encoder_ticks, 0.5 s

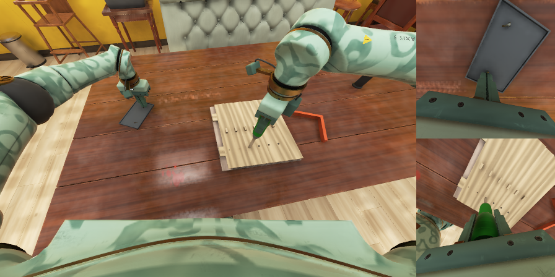R joints 104 44 -89 125 -123 111 -10, 412 -159 173, -1 0 -100, 81 -58 -1, 37. L joints 90 30 -95 49 -117 89 171, 643 305 15, 0 0 -100, 5 100 0, 2. Torso joints 244. Base. Head 0 60. Camera 174 0 501, 50 0 -87, 0 -100 0
3234,2550,1040,3472,647,3316,1938,37,3072,2388,964,2609,722,3062,3993,2,244,0,0,2048,2049,2730

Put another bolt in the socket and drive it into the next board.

3246,2540,1050,3465,656,3331,1951,20,3079,2396,963,2625,723,3069,3988,0,244,0,0,2048,2049,2730
